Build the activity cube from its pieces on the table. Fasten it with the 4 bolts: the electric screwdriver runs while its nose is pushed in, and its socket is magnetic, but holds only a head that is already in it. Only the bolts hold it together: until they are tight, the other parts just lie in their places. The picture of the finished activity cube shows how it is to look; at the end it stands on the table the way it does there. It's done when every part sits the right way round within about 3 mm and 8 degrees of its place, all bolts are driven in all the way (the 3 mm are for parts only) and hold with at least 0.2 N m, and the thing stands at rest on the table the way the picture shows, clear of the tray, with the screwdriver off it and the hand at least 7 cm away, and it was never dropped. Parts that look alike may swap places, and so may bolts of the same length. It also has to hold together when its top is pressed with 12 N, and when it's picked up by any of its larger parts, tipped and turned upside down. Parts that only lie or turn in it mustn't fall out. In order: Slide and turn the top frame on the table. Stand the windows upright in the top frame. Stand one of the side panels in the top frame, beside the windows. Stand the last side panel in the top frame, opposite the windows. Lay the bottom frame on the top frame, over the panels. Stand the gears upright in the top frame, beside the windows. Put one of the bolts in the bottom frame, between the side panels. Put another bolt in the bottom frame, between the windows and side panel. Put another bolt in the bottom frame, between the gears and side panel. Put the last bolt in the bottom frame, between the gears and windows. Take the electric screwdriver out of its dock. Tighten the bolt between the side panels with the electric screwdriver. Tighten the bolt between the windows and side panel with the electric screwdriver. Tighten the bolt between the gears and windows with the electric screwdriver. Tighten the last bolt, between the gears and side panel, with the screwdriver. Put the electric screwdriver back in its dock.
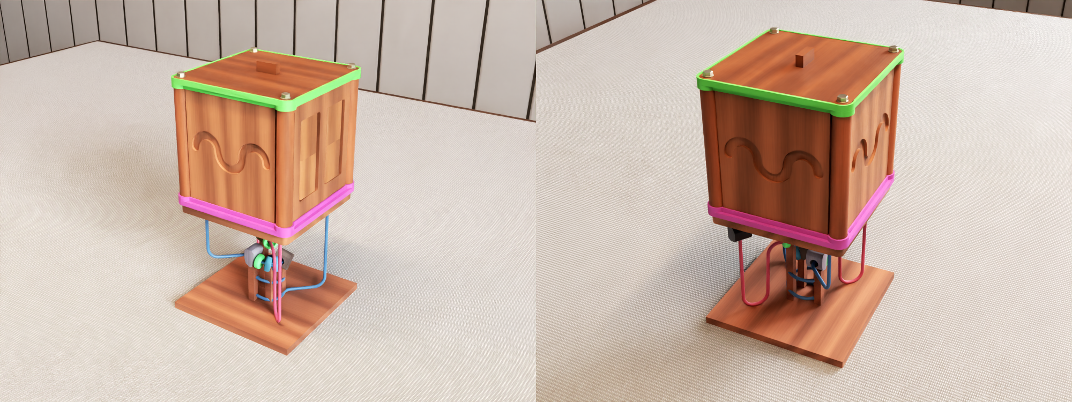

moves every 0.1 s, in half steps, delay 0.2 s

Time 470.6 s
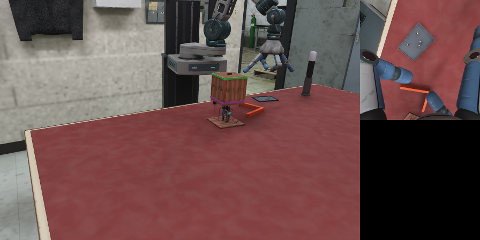C521 R618566590500600500520500402040t500471628i624500638m500529627r376500638e573455623

R497498508500444500500t500511500m500488500
R498500510500438500500t500503498i499500501m500496497r501500501
R498504513500436500500t500506494i497500503m500490492r503500503
R498508513500436500500t500510491i493500506m500486487r507500506
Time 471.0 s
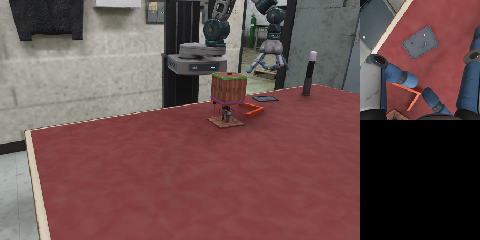C521 R617565591500600500544500410017t500482628i624500638m500519628r376500638e571455623

R497512515500436500500t500508494i493500506m500488490r508500506
R496516517500436500500t500504499i493500505m500494497r507500505
R497520518500436500500t500495507i506500495m500507509r494500495
R498522520500436500500t500495506
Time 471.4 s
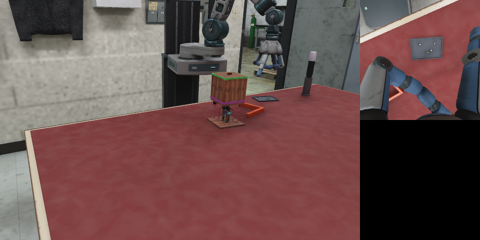C521 R617567594500600499584500446000t500492621i618500643m500506619r382500643e570455623

R498524520500436500500
R496526519500436500500r497500497
R497530518500436500500
R497534518501436498500
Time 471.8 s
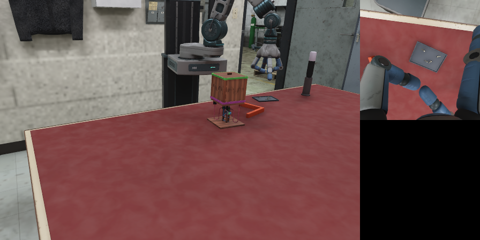C521 R617571597500600499599500485004t500488627i622500640m500511626r378500640e571455622

R497536518501438498500
R497538518500438500500
R497540515500436500500
R496544512500436500500
